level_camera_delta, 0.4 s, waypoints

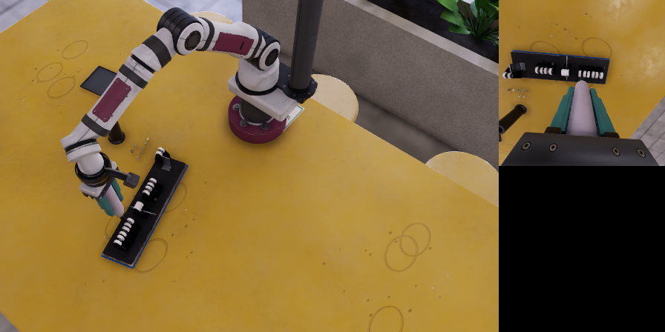R -307 968 485, 1 100 1, -37 1 -93, 29. Camera 1875, 0 85 52, 100 0 0

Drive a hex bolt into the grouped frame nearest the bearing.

R500503500500499500471
